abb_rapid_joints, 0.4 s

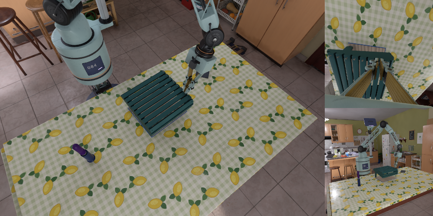R joints -36 46 105 -22 40 140, 657 355 207, 1 -28 -96, 100 6 0, 6. Torso joints 232. Base. Camera 1074 -116 1050, -40 29 -87, 58 82 0
MoveAbsJ [-35.9,45.9,104.8,-21.5,40.3,140.1], vmax, fine, tool0;
g_MoveTo 6.0;
Set_torso [231.5];
Set_base [0.0,0.0,0.0];

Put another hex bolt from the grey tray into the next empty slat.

MoveAbsJ [-39.9,49.8,99.6,-28.2,50.9,148.3], vmax, fine, tool0;
g_MoveTo 5.3;
Set_base [0.0,-0.1,0.0];
